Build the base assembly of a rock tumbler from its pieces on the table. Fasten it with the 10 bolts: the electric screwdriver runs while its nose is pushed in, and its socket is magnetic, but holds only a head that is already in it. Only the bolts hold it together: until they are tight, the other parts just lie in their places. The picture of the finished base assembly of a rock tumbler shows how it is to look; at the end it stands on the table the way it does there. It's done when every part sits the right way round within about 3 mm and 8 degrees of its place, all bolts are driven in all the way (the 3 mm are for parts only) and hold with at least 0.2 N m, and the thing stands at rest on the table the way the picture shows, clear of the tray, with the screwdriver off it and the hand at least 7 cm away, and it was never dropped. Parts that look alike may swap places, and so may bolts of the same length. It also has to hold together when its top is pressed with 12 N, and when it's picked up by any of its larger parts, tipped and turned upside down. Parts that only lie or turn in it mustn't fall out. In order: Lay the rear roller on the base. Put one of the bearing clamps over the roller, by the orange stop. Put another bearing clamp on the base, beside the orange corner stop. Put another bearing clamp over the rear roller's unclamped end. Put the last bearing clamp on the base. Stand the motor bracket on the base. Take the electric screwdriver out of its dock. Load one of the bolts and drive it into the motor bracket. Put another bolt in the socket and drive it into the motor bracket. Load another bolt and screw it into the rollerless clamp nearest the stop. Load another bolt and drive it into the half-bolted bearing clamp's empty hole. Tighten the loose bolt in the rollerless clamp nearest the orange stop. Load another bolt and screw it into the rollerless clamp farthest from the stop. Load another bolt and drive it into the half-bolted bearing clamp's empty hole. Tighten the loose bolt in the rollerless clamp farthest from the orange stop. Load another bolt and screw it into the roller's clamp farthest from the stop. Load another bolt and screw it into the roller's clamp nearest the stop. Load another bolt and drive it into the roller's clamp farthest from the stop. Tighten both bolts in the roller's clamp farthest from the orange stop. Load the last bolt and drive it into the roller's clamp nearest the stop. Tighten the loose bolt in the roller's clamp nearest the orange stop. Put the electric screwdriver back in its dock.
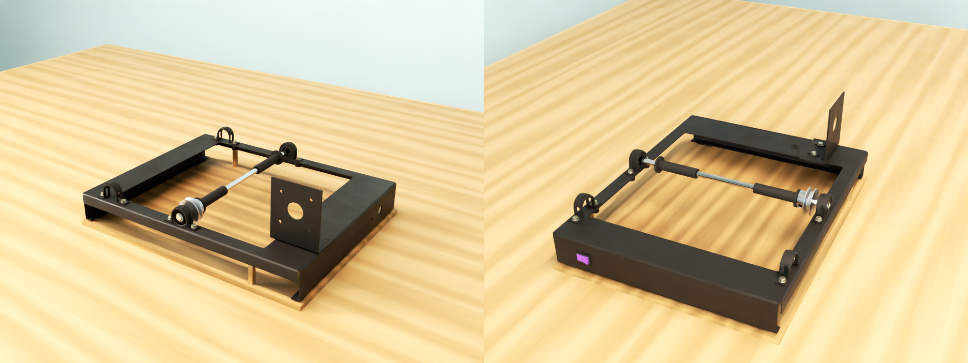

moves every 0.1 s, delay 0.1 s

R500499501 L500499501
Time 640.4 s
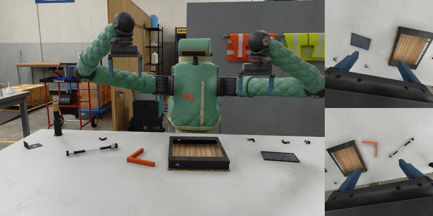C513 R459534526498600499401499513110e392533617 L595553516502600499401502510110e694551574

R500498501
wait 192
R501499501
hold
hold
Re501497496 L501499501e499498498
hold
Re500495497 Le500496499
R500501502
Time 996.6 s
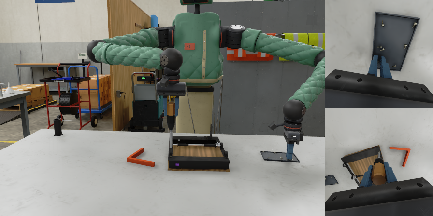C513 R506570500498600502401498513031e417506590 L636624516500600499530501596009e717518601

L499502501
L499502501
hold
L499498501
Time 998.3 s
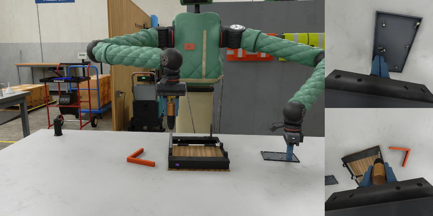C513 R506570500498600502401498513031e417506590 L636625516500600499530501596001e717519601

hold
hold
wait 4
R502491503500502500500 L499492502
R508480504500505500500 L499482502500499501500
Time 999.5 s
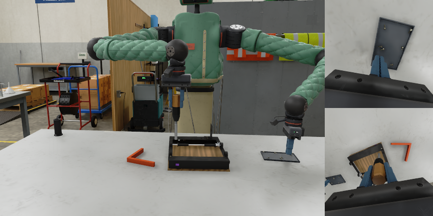C513 R515558504498600501404498527031e421501586 L633616516492600502510499599002e720517604

R547496518500514500500 L487481503511467512500e498502499
R549499519499514500500 L486481504512467511500
R549499519499513500500 L485481504514468510500
R549499520500513500500 L484483505516468510500
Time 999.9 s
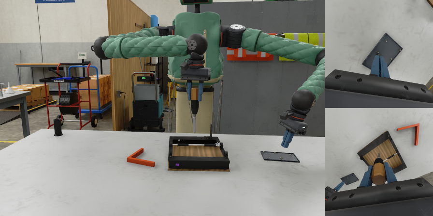C513 R536557510498600501411498546031e432502580 L628609516473596510465481592002e721516606

R551497519500514500500 L483484505518468510500
R551497518499514500500 L482488505519470509500e494507494
R549498518499513499500 L480490505520471508500
R548498518499513499500 L478491505522471507500
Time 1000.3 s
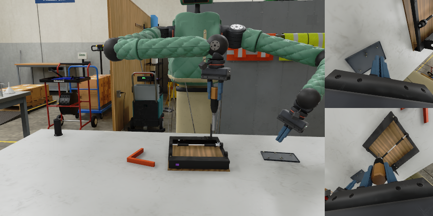C513 R558557517498600501423498563031e446504574 L622603518455587518433453558002e721518606

R546498517499513500500 L478493506524472507500
R546497517500512500500 L478494506525473506500
R539498514500510500500 L478496506526475506500e489512491
R532500512499509499500 L477497506527476505500
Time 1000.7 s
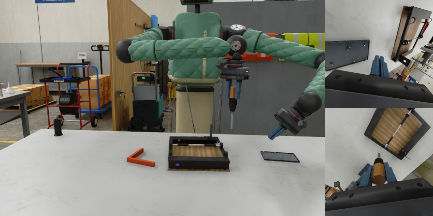C513 R578557523498600501435498576031e461506569 L613602520439575525424435507002e719522605

R524502510499507499500 L476496505529477505500
R516502508500505500500 L477495506529479505500
R509501505 L477495506531480504500
L478496506532481503500e486513489
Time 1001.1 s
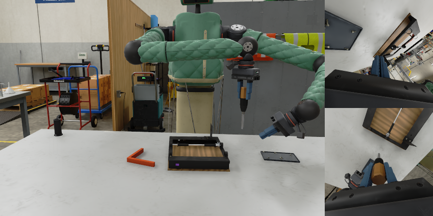C513 R588559526498600501443498582031e468507568 L604601522425558531434440455002e716526603

R500498502 L478495505532484503500
L478495505533485503500
L479497505533486503500
L480499505532488503500e483528496
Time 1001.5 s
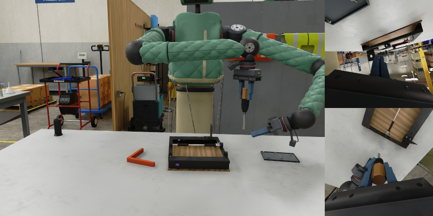C513 R589559526498600501443498582031e468507568 L595601525415539536451470418002e712531601

L484500504526492502500e483534501
L488501503520495502500e484533502
R499497501 L493499502511497501500
L497499502
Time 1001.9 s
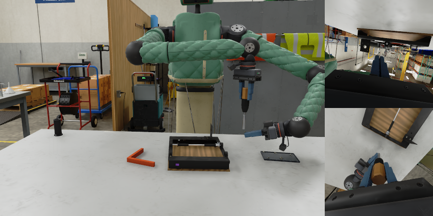C513 R589559526498600501443498582031e468508568 L589602527411524538461500408002e709541603

Le492507497
L499499501500500500500
hold
hold
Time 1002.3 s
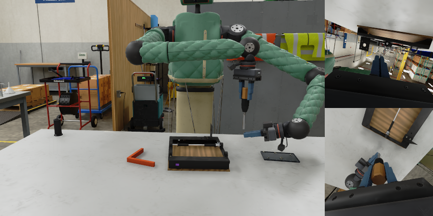C513 R589559526498600501443498582031e468507568 L589601527410523538462502408002e708542603

L500498501
hold
hold
hold
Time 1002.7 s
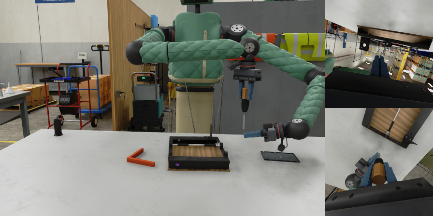C513 R589559526498600501443498582031e468507568 L589601527410524538462502408002e708542603

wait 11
R500500502
R502503503
R503504503
R502503502 L499498501
